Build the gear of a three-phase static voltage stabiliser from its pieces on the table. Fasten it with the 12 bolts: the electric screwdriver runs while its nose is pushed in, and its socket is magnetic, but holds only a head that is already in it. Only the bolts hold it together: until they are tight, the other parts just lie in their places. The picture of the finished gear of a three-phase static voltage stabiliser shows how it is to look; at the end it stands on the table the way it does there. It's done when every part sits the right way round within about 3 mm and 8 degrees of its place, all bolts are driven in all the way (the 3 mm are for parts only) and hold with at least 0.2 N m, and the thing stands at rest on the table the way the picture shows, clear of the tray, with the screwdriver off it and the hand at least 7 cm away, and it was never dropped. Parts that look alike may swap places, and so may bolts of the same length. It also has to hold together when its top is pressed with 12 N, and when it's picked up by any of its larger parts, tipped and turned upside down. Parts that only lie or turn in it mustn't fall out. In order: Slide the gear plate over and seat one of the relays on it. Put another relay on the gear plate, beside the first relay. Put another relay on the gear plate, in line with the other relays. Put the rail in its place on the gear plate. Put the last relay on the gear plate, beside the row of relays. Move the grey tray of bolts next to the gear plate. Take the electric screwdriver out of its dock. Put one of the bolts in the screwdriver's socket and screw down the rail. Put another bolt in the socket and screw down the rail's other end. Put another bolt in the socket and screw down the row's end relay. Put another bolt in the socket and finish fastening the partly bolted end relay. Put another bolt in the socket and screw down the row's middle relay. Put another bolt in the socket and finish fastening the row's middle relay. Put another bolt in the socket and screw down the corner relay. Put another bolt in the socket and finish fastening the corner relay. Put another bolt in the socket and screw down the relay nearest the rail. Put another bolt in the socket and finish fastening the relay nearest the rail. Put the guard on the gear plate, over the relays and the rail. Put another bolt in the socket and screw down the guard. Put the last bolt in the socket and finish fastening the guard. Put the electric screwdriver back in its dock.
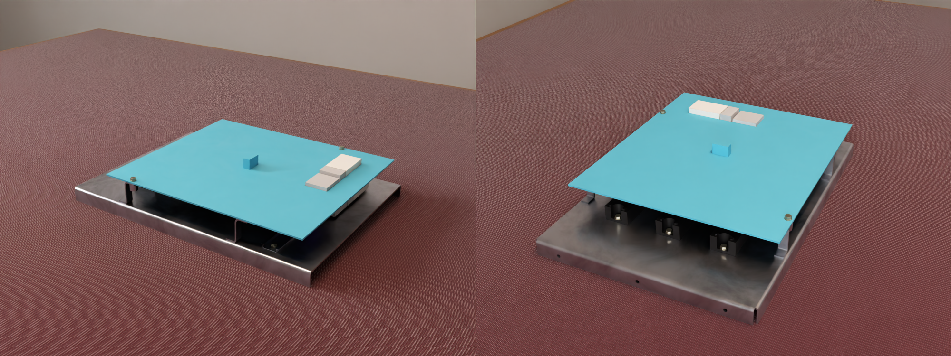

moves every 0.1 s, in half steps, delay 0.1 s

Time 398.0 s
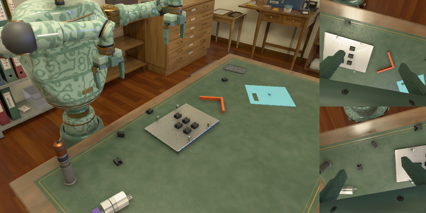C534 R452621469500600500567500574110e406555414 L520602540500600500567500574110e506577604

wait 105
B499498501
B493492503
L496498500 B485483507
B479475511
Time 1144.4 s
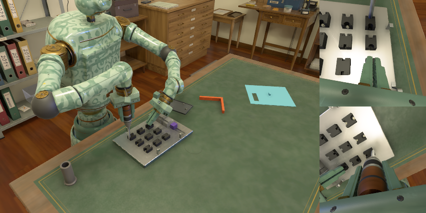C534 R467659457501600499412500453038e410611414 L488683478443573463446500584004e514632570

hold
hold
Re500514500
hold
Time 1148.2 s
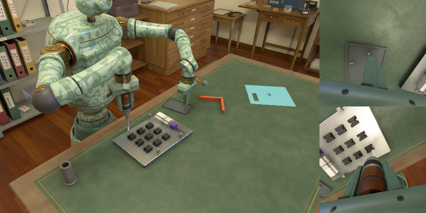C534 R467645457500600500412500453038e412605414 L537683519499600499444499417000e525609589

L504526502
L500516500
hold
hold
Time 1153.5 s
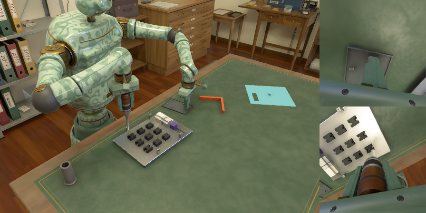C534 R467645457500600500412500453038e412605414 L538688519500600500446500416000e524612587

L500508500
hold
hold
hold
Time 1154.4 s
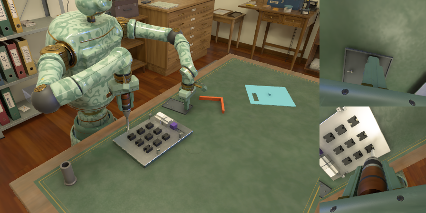C534 R467645457500600500412500453038e412605414 L538690519500600500446500416000e524613587

hold
L500502502
hold
L498502502
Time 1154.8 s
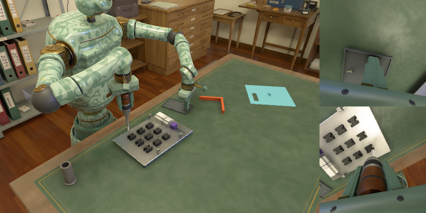C534 R467645457500600500412500453038e412605414 L538690519500600500446500416000e524613587

L494502504
L489502507
L487502511
L485502511
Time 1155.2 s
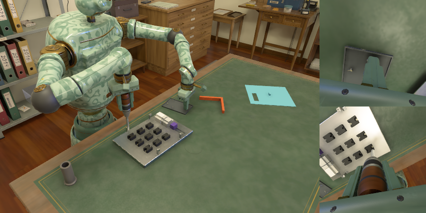C534 R467645457500600500412500453038e412605414 L536690520500600500446500416000e524613588

L483502511
L483502511
L485502509
L487502507
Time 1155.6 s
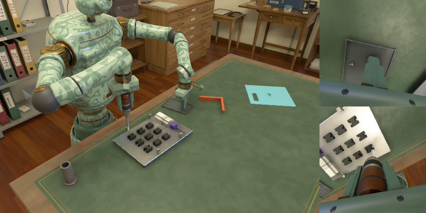C534 R467645457500600500412500453038e412605414 L533690522501600500446500416000e524613591

L492502505
hold
hold
hold
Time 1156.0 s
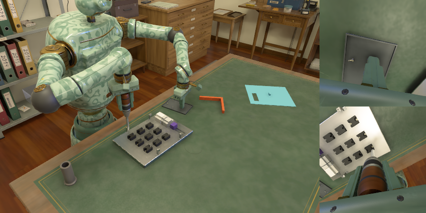C534 R467645457500600500412500453038e412605414 L532690522500600500446500416000e524613591

hold
hold
L500500502500500500514
L500492500500500500509
L500480500500500500509
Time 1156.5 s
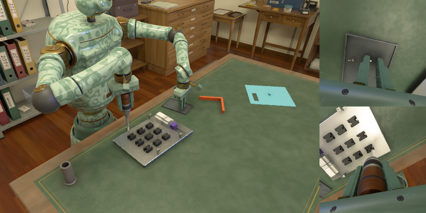C534 R467645457500600500412500453038e412605414 L532689523500600500446500416008e524612591

L498462502
L498452504500500500511
L498458502
L500472500
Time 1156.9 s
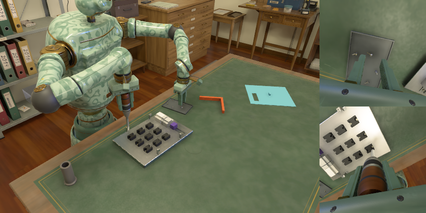C534 R467645457500600500412500453038e412605414 L532681523500600500446500416030e525607593

L500486500
hold
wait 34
L498496502
L500486502
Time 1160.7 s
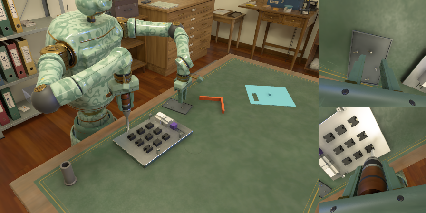C534 R467645457500600500412500453038e412605414 L532679523500600500446500416030e525606593

L500474502500500500503
L500458500500502500500
L502448500500508500489
L502460504500524500500
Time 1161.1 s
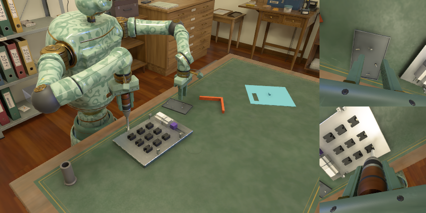C534 R467645457500600500412500453038e412605414 L532671523500600500443500418023e525601594

L500478506500542500490
L502492504500556500500
L502498504500564500496
L502502504500566500500
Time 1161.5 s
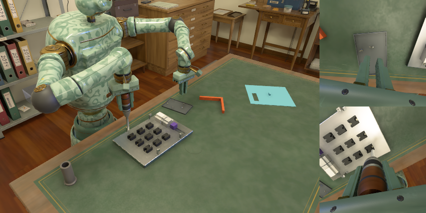C534 R467645457500600500412500453038e412605414 L533668524500600499416500446008e525598595

L502508504500566500500
L502512504500566500500
L502514504500568500500
L502516506500568500500
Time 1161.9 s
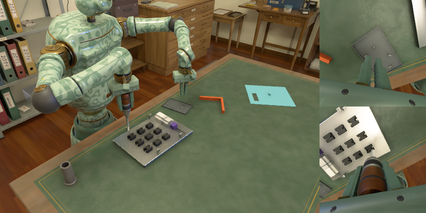C534 R467645457500600500412500453038e412605414 L533671525500600499400500496008e525598595

L500518506500566500500
L500522506500566500500
L502524506500566500500
L503528508500564500500
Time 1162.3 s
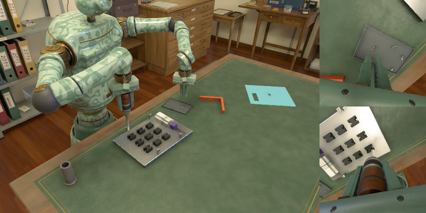C534 R467645457500600500412500453038e412605414 L533676526499600500411500546008e525599595

L504530506500558500500
L502536502500540500500
L502540500500522500500
L500532500
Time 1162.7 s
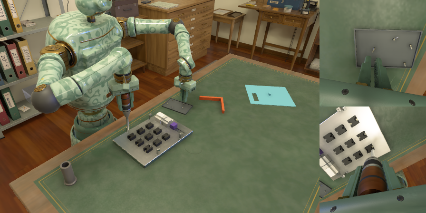C534 R467645457500600500412500453038e412605414 L534684526499600500430499571008e525602593

L498520502498502500500
L498510502
hold
hold
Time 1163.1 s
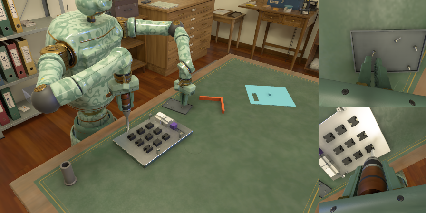C534 R467645457500600500412500453038e412605414 L534687527499600499431500572008e525604593

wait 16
L498504500
L496508500
L496510500
L496510500
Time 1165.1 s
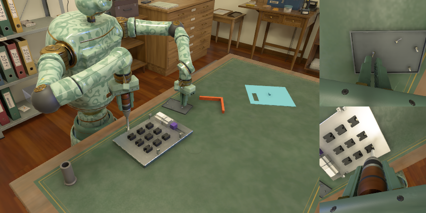C534 R467645457500600500412500453038e412605414 L534688526499600499431500572008e525605593

L498510500
L500508500
L500508500
L498508502
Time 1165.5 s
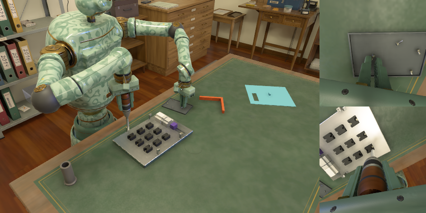C534 R467645457500600500412500453038e412605414 L534691526499600499431500572008e525607592

L498504502
hold
L498500500502500500492
hold
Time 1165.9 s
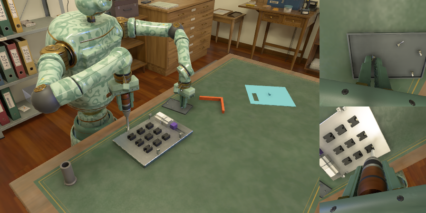C534 R467645457500600500412500453038e412605414 L534692526499600499431500572007e525607592

hold
hold
hold
hold
hold
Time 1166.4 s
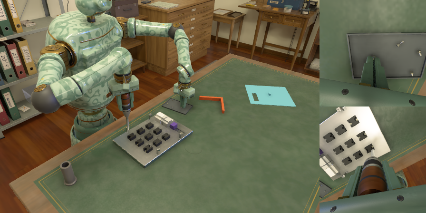C534 R467645457500600500412500453038e412605414 L534692526499600500431499572002e525607592

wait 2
R500496502
R505494510500498498500 L500492500
R512492523500494498500 L498480500498500500500
R522486546500486500500 L496462500496498500500
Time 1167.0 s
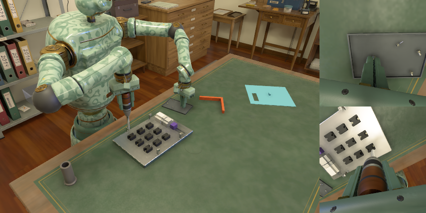C534 R468644460501600500413501451038e414604414 L533690526499600500431500572002e525606592

R531480567500480500500 L492448497494498504500
R538472577500478500500 L475450490479496516500
R542468580500476500500 L455458484462492527500
R548470582500476498500 L443468481449490534500
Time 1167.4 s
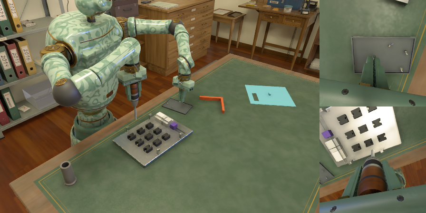C534 R477639475500600500422500437038e432601422 L528679524489598484428503569002e525605602

R549472584500476498500 L439470479443490540500
R549470584500476498500 L439472481442488544500
R550468582500476498500 L441470481442490544500
R548470582500474498500 L441468481442490546500
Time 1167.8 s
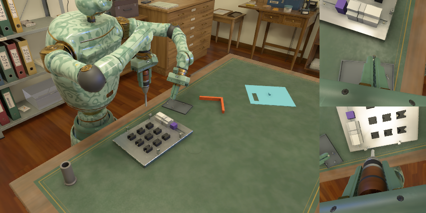C534 R488633494501600499435500424038e449595436 L515673519464575444421507561002e520618620

R546472580500476498500 L443468481444492546500
R542470578500478500500 L445472484446492544500
R538470573502478500500 L449478486450494542500
R530476555502482498500 L463486491461494533500
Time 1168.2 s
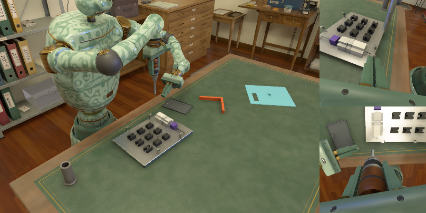C534 R498627511500600499450499413038e459588452 L503667516449534421416502554002e512634628

R519484534500490498500 L476492494474496520500
R511490515500496498500 L486496497487498511500
hold
L498500500
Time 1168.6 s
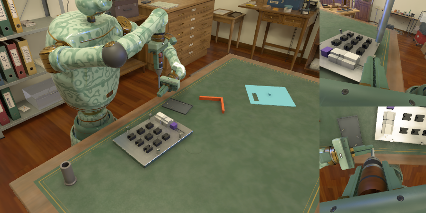C534 R501626516501600499455500411038e461586457 L500666515448519416415499553002e508640629

hold
hold
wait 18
L500496500496500502500
L500486500485500507500
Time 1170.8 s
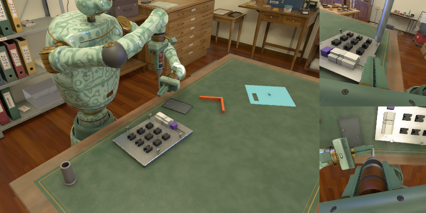C534 R501626516501600499454500411038e461586457 L500666515448518416415499553002e508641629

L500476500479500512500
L500474500475500514500
L500476500475500514500
L500480500483500511500
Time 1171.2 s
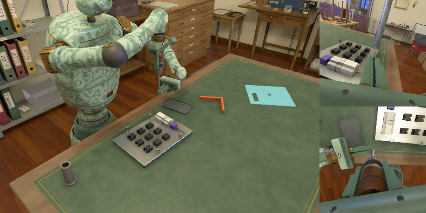C534 R501626516501600499454500411038e461586457 L501661515447500415415500553002e504647628

L500484500492500505500
L500490500496500502500
L498492498
hold
